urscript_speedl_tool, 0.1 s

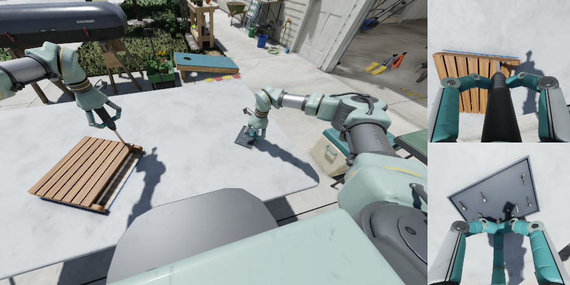R 212 566 509, 0 100 0, 99 0 15, 0, tips 0 -8 133, 7 4 133, -6 3 131. L -438 403 446, 0 100 1, 91 -1 41, 28, tips 0 22 132, 17 -12 132, -21 -11 132. Base. Head -15 50. Camera 1357, 0 77 64, 100 0 0

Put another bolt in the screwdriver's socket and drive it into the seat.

speedl(in_tool([0.000, 0.000, 0.000, 0.00, 0.00, 0.00]), a=5) # right
rq_move(255) # right
set_thumb([0.000, 0.000, 0.000]) # right
set_index([0.000, 0.000, 0.000]) # right
set_middle([0.000, 0.000, 0.000]) # right
speedl(in_tool([0.004, 0.002, 0.002, 0.00, 0.00, 0.00]), a=5) # left
rq_move(232) # left
set_thumb([0.000, 0.000, 0.000]) # left
set_index([0.000, 0.000, 0.000]) # left
set_middle([0.000, 0.000, 0.000]) # left
set_base([0.000, 0.000, 0.00])
set_head([0.00, 0.00])
